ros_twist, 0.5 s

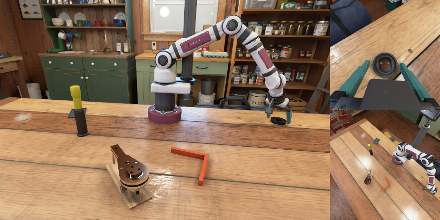R -13 552 25, -40 41 -82, 70 71 1, 80. Camera 861 99 395, -92 -10 -38, -12 99 1

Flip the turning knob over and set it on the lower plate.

twist: {linear: {x: -0.002, y: 0.002, z: -0.004}, angular: {x: 0.00, y: 0.00, z: 0.00}}
gripper: {position: 0.072}
